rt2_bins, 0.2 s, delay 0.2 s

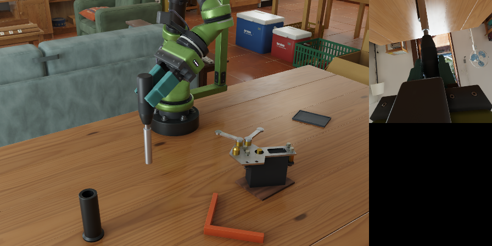R 375 -293 314, 0 -79 -61, 100 0 0, 33. Camera 1062 -653 647, -74 49 -46, 55 84 0

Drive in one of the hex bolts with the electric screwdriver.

0 133 164 127 128 128 128 192
